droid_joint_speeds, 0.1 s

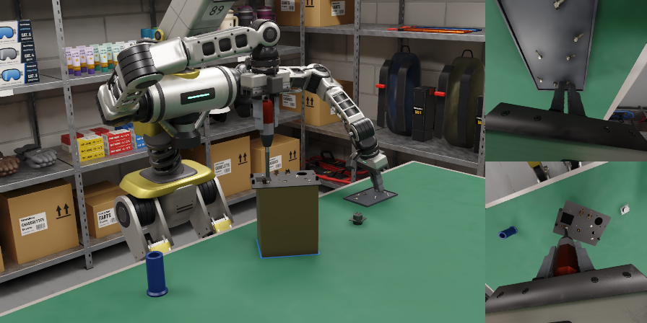R joints 117 18 -91 86 -64 99 -105, 422 -33 1097, 0 0 -100, 9 100 0, 33. L joints 46 86 -72 104 -120 68 -80, 357 510 778, 10 31 -95, -95 31 0, 8. Torso joints 367. Base. Camera 1398 -947 1420, -73 62 -30, 66 75 -4

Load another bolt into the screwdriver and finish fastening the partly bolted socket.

[0.05, -0.01, 0.05, -0.05, 0.04, 0.08, -0.01, 0.79, 0.00, 0.00, 0.00, 0.01, 0.00, 0.00, 0.00, 0.92, 0.000, 0.000, 0.000, 0.00]
